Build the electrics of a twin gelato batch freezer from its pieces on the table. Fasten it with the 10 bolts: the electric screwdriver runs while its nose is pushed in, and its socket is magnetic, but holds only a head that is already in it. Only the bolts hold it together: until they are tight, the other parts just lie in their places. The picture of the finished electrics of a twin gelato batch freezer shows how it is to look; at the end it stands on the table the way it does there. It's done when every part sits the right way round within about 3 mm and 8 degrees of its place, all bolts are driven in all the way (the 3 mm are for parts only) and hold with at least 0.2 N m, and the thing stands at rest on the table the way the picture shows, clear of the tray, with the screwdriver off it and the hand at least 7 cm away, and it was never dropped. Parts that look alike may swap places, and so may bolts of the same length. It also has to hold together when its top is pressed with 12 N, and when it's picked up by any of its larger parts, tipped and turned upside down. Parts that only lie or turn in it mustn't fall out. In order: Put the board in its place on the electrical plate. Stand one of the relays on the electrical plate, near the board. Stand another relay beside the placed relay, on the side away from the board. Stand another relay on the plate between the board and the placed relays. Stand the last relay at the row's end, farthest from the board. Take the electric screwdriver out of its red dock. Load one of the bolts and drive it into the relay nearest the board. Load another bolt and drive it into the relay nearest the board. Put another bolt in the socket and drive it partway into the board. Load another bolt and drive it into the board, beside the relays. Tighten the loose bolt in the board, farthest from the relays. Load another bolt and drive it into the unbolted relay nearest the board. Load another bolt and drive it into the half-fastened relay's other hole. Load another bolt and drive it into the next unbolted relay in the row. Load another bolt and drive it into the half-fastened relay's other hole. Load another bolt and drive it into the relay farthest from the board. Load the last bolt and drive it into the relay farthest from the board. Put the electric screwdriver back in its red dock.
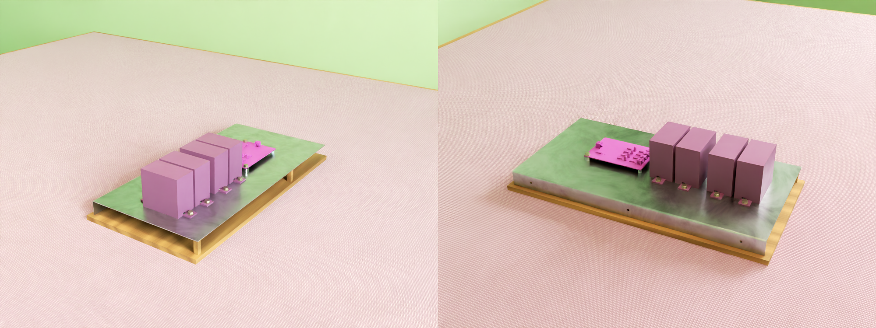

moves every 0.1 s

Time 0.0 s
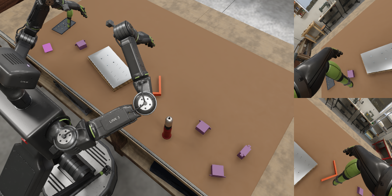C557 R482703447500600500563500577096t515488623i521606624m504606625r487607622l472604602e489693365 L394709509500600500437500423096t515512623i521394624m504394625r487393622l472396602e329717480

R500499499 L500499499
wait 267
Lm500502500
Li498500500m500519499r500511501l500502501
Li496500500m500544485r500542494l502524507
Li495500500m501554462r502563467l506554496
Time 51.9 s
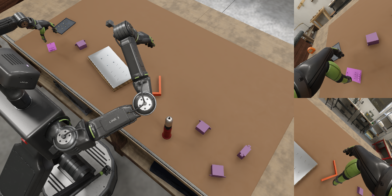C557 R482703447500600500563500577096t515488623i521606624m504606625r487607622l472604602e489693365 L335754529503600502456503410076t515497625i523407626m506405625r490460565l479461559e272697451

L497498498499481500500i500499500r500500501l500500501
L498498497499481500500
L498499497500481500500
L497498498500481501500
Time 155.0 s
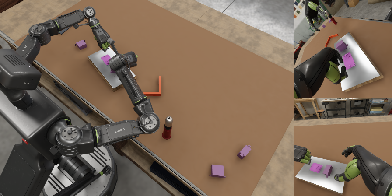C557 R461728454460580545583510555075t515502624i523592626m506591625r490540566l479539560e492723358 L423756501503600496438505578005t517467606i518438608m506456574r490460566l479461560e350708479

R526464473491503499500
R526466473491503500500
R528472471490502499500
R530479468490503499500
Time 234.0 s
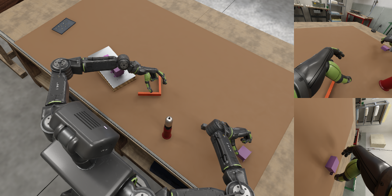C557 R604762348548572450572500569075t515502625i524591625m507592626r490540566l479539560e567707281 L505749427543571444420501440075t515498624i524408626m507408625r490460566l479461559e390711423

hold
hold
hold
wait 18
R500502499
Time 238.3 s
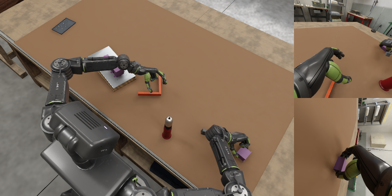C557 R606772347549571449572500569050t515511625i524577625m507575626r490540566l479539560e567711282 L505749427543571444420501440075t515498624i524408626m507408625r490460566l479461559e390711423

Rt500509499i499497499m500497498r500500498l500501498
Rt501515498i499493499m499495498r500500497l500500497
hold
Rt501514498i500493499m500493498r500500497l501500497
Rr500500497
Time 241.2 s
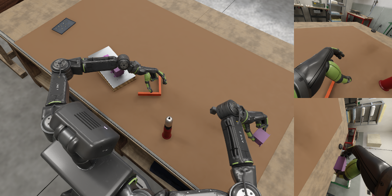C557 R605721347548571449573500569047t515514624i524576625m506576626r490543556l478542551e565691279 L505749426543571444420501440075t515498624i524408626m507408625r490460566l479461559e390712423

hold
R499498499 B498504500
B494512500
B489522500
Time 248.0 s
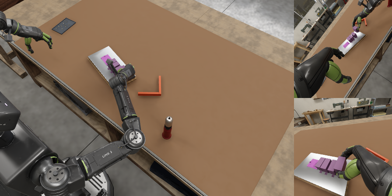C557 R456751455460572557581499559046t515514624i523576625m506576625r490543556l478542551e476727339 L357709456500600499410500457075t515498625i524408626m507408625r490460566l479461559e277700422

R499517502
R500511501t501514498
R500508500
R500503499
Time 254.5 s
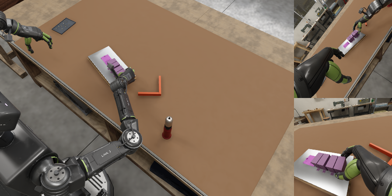C557 R455761458459572556580499559067t515505625i524586626m507587626r490542558l478541553e473731341 L357709457500600499410500457075t515498625i524408626m507408625r490460566l479461559e277700422

Rr500499505l500499504
Rt500499500r500499505l500499504
Rr500499505l500499504
R500498499r500499504
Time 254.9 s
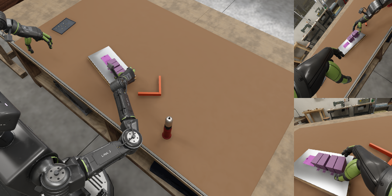C557 R455761457459572556580499559075t515502625i524591626m507592626r490541564l478539558e473731341 L357709457500600499410500457075t515498625i524408626m507408625r490460566l479461559e277700422

R501495499
R501490498
R502484496
R503479496
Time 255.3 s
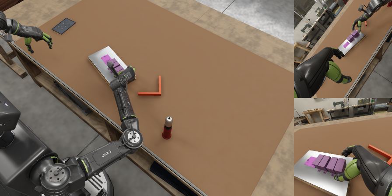C557 R455758457459572556581499559075t515502625i524591626m507592626r490541566l478539559e474730340 L357709457500600499410500457075t515498625i524408626m507408625r490460566l479461559e277700422

R503477495
R502479495
R502485496500499500500
R502489498
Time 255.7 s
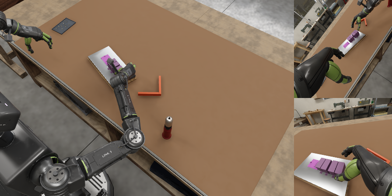C557 R456750456459572556580499560075t515502625i524591626m507592626r490541566l478539559e476726340 L357709457500600499410500457075t515498625i524408626m507408625r490460566l479461559e277700422

hold
hold
hold
hold
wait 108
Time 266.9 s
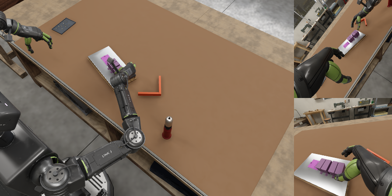C557 R457749456459572556580499560075t515502625i524591626m507592626r490541566l478539559e476726340 L357709457500600499410500457075t515498625i524408626m507408625r490460566l479461559e277700422

B500504500
B500514500
B500527500
B500539500
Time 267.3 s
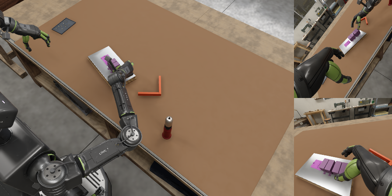C557 R452749460458571556580500560075t515502625i524591626m507592626r490541566l478539559e472726343 L352709461499600500410499457075t515498625i524408626m507408625r490460566l479461559e272700425

B500548500
B500553501
B500554501
B500551500
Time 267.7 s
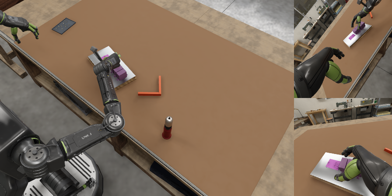C557 R432749475459572556580499560075t515502625i524591626m507592626r490541566l478539559e455725357 L333709476500600499410500456075t515498625i524408626m507408625r490460566l479461559e255700439

B500545500
B500537500
B500526500
B500512500
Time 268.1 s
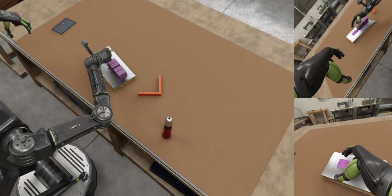C557 R422749484459572556580499560075t515502625i524591626m507592626r490541566l478539559e442726367 L322709485500600499410500456075t515498625i524408626m507408625r490460566l479461559e243700449

hold
hold
hold
hold
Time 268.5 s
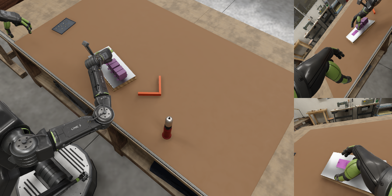C557 R423749483458571556580499560075t515502625i524591626m507592626r490541566l478539559e442726367 L323709484500600500410500456075t515498625i524408626m507408625r490460566l479461559e242700450

hold
hold
hold
hold
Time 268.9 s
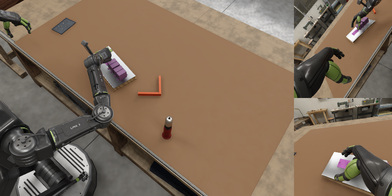C557 R422749484458572556580499560075t515502625i524591626m507592626r490541566l478539559e442725368 L322709485500600499410500456075t515498625i524408626m507408625r490460566l479461559e242700450

hold
hold
hold
Rt500498500i500504500m499501500r500499503l501500501
Rt500493500i499509500m499506500r500497519l501497511
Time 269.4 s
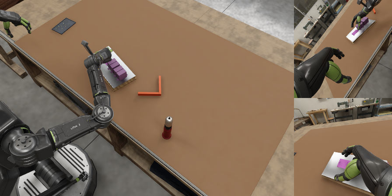C557 R422749484458572556580499560078t515500625i524594626m506593626r490539568l479539560e442726368 L322709485500600499410500456075t515498625i524408626m507408625r490460566l479461559e242700450

Rt500489499i498511499m498511500r498518546l500505534
Rt500489498i498509498m498512499r496552551l495535547
Rr497565531l492564529
Rm499504500r500546507l493551508
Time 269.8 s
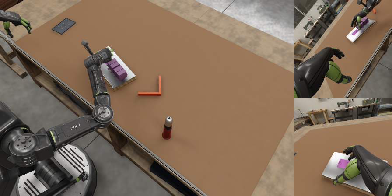C557 R422749484458572556580499560096t515488623i521605624m504605625r487595623l473586609e442726368 L322709485500600499410500456075t515498625i524408626m507408625r490460566l479461559e242700450

Rr501520498l498527495
Rr501507499l500511496
Rl500506497
Rr500501500l500503498
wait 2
R501497497500500499500
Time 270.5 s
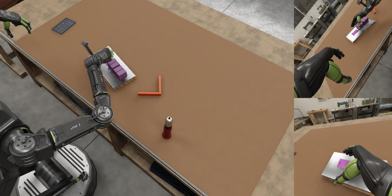C557 R422749484458572556580499560096t515488623i521606624m504607625r488607622l472602604e442726368 L322709485500600499410500456075t515498625i524408626m507408625r490460566l479461559e242700450

R503492494499500497500
R507484489498499494500
R511475481496498491500
R515467475495498487500
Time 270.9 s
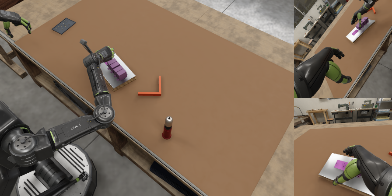C557 R424744481463575554579496561096t515488623i521606624m504607625r488607622l472601604e445721365 L322709485500600499410500456075t515498625i524408626m507408625r490460566l479461559e242700450

R517463473494498485500
R519461472493498484500e512467486
R519461470493497484500
R518465469493497483500
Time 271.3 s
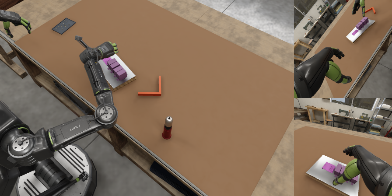C557 R432729469480586546575483564096t515488623i521606624m504607625r488607622l472601604e450708359 L322709485500600499410500456075t515498625i524408626m507408625r490460566l479461559e242700449

R518473469492497484500
R518481470492497484500
R519490470492497484500
R519496471491497483500e506487481
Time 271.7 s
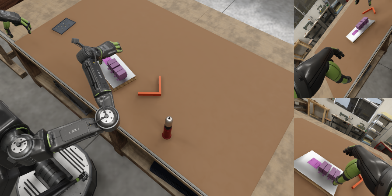C557 R442719454503594534566472570096t515488623i521606624m504607625r488607622l472601604e454701351 L322709485500600499410500456075t515498625i524408626m507408625r490460566l479461559e242700449

R519498471491497483500
R519498470491497484500
R519498470491497484500
R520499469490497484500
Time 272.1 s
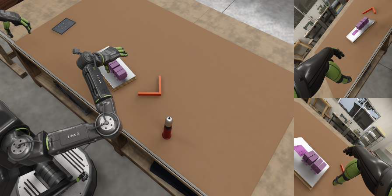C557 R451719441526594522554467577096t515488623i521606624m504607625r488607622l472601604e456697342 L322709485500600499410500456075t515498625i524408626m507408625r490460566l479461559e242700450

R521500470490497485500e504492479
R521500471489498485500
R520499471489498484500
R519500470489497485500
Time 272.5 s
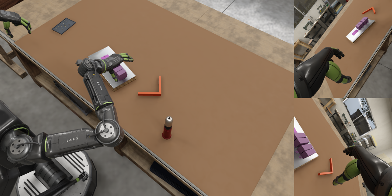C557 R461719429547588509544468584096t515488623i521606624m504607625r488607622l472601604e458695333 L323709485500600499410500456075t515498625i524408626m507408625r490460566l479461559e242699449

R520500470489497485500
R520501470489498485500
R519502470489498485500
R519502470488498485500
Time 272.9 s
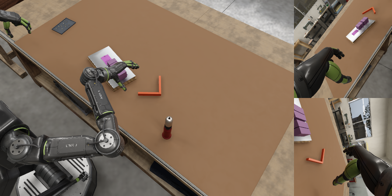C557 R471720416565576498533474591096t515488623i521606624m504607625r488607622l472601604e459695323 L322709485500600499410500456075t515498625i524408626m507408625r490460566l479461559e242700449

R519501470488499486500e499498477
R519501470488499486500
R520501469488499486500
R520503469488499486500
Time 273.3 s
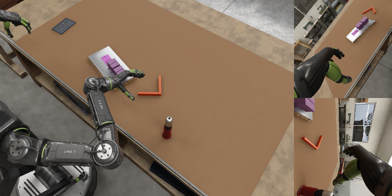C557 R480720402580558487527484595096t515488623i521606624m504607625r488607622l472601604e458695313 L322709485500600499410500456075t515498625i524408626m507408625r490460566l479461559e242700450

R521507470488499486500
R521511470487500486500
R521514470487501486500
R521516470487501486500
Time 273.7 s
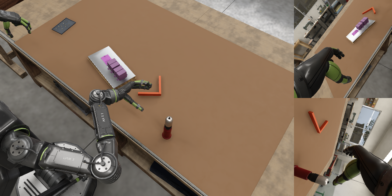C557 R489723389590537479524497597096t515488623i521606624m504607625r488607622l472601604e457699303 L323709484500600499410500456075t515498625i524408626m507408625r490460566l479461559e242700450

R521518469487500486500
R521520470488500487500
R521523473490501489500e494507482
R520527478492501492500
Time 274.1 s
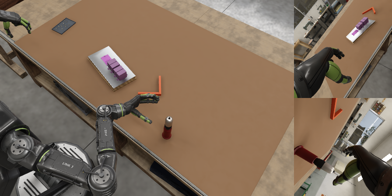C557 R499732377595515473526509596096t515488623i521606624m504606625r488607622l472601604e454704293 L322709484500600499410500456075t515498625i524408626m507408625r490460566l479461559e242700449

R518529486495500495500
R516527492
R512519495
R506511497500500500500
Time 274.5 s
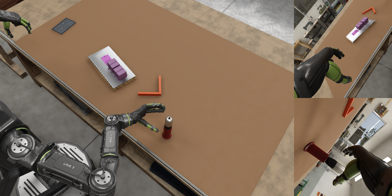C557 R506742372596509473526512596096t515488623i521606624m504606625r488607622l472601604e454707292 L323709484500600499410500456075t515498625i524408626m507408625r490460566l479461559e242700449

R502504499
hold
hold
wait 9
R501500499
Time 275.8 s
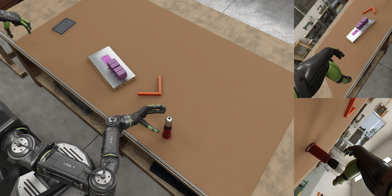C557 R507744372596509473526512596096t515488623i521606624m504606625r488607622l472601604e454707292 L323709484500600500410500456075t515498625i524408626m507408625r490460566l479461559e242700449

R506500498
R512500496
R520501493
R527501491
